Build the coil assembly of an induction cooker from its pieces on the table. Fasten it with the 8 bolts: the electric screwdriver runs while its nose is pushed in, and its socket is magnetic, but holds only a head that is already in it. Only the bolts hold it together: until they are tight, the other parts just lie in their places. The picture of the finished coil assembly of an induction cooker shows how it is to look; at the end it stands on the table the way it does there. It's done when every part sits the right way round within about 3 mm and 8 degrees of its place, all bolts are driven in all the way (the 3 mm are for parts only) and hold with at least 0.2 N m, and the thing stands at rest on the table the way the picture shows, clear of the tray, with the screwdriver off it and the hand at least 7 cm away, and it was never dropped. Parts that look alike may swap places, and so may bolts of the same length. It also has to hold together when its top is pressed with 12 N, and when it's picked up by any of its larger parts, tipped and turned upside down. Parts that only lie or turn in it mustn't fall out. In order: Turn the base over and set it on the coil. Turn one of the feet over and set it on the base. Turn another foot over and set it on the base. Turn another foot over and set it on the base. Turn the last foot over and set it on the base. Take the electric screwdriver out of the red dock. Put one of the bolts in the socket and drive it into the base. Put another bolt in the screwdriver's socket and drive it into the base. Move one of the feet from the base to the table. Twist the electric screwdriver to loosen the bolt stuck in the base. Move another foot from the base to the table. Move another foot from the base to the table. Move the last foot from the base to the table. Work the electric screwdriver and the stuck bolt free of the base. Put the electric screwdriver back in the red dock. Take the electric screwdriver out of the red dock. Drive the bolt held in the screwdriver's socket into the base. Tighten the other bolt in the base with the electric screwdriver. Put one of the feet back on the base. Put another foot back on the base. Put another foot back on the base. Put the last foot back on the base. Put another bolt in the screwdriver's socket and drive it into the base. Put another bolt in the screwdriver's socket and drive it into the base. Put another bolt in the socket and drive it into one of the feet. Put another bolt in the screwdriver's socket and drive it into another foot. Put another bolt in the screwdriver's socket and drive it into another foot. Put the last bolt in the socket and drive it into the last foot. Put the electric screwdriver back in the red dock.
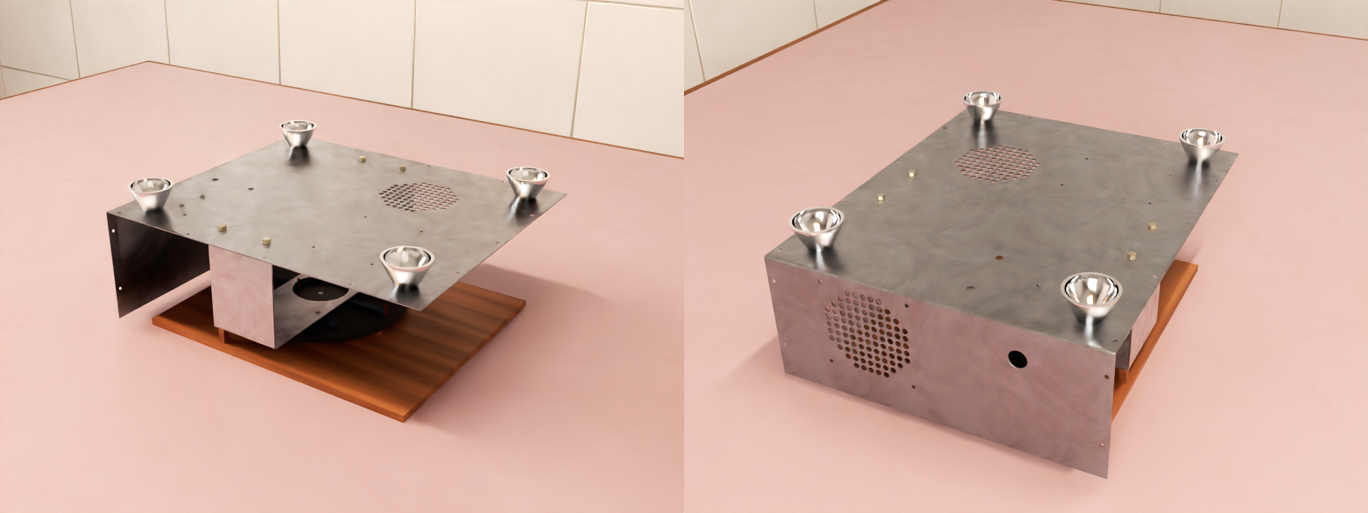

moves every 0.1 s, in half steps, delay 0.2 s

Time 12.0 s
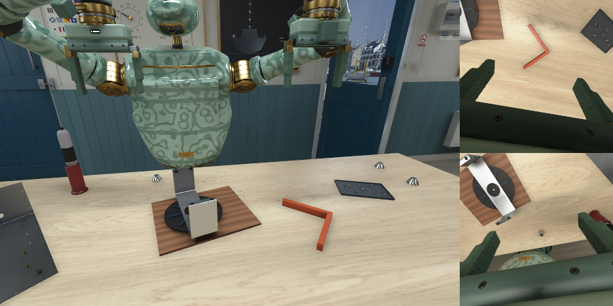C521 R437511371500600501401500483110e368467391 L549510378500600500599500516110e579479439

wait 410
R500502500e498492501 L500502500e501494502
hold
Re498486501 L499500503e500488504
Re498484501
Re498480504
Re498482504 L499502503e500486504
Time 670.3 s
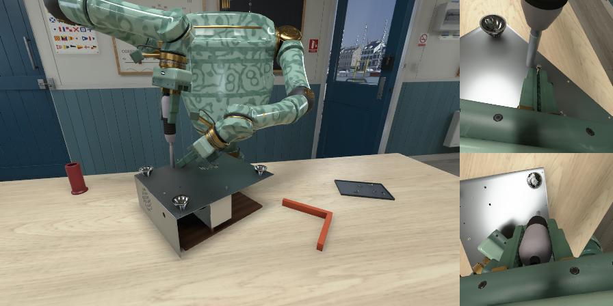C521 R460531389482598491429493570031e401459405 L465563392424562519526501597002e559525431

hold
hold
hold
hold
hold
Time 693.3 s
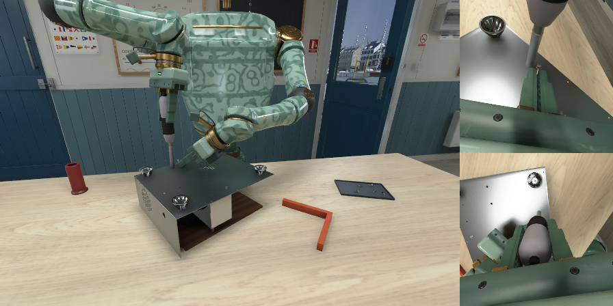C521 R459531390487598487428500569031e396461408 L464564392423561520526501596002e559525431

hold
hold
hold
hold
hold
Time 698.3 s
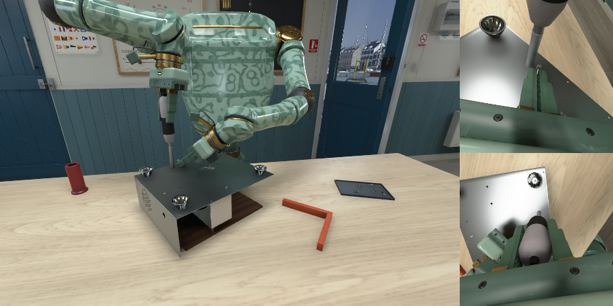C521 R459531390487598487428500569031e396461408 L464564393423561520526501596002e559525431

L504520502
L504514502
L504508502
L505502504
L508494502
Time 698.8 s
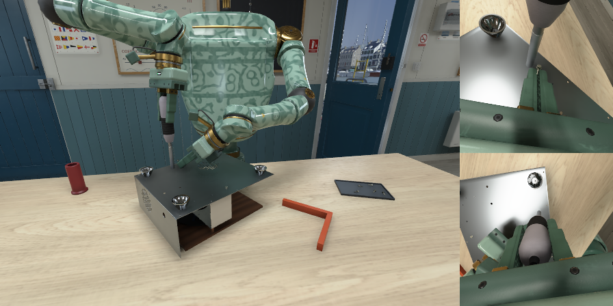C521 R458531390487598487428500569031e396461408 L465564393425562520526500596002e559524430

L509484499
L509478499
L511478498
L512480497
L511486498
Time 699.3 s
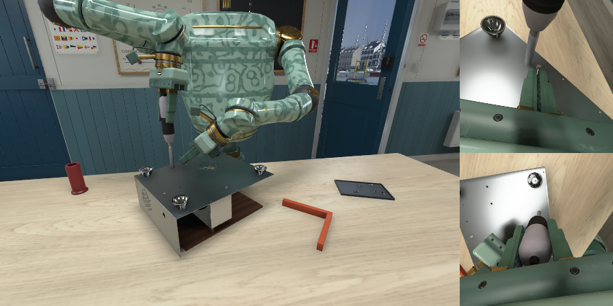C521 R458531390487598487428500569031e396461408 L467560393425563520526500596002e563523429

L504492500
hold
hold
hold
hold
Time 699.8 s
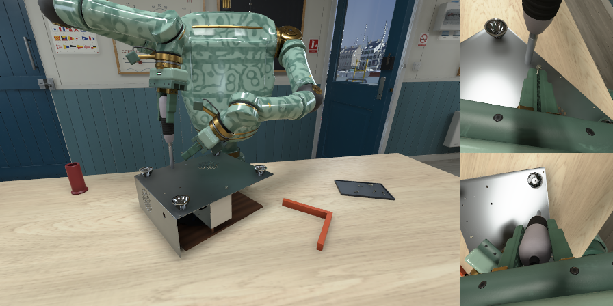C521 R458531390487598487428500569031e396461408 L468557392425563520526500596002e564522429

hold
hold
hold
hold
hold
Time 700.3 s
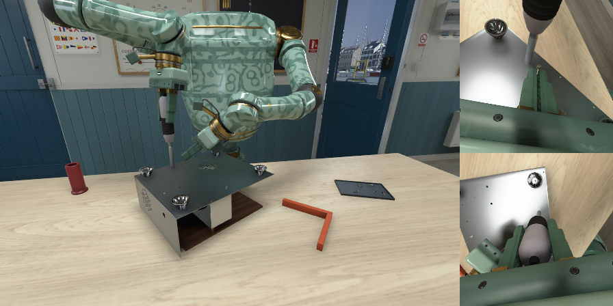C521 R458531390487598487428500569031e396461408 L468557392425563520526500596002e564522429

hold
hold
hold
hold
hold
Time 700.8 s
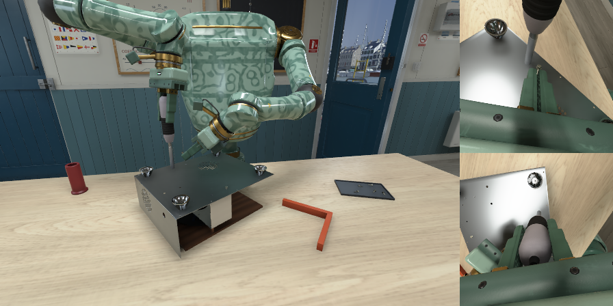C521 R458531390487598487428500569031e396461408 L468558392425563520526500596002e564522429

hold
hold
hold
hold
hold
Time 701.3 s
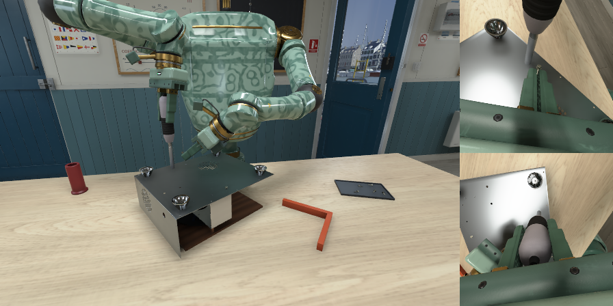C521 R458531390487598487428500569031e396461408 L468558392425563520526500596002e564522429

hold
hold
hold
hold
hold
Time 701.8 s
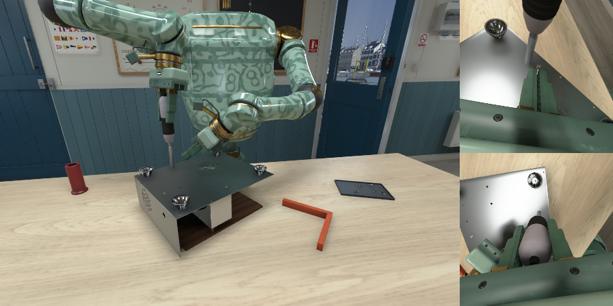C521 R458531390487598487428500569031e396461408 L468558392425563520526500596002e564522429

hold
hold
hold
hold
hold
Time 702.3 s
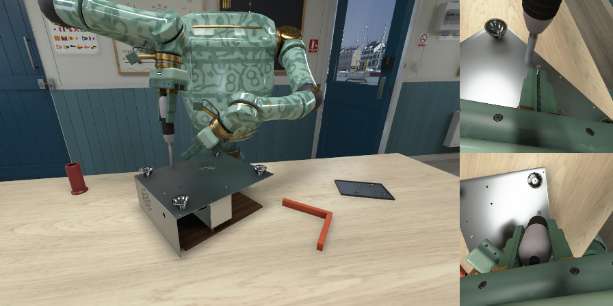C521 R458531390487598487428500569031e396461408 L468558392425563520526500596002e564522429

hold
hold
hold
hold
hold
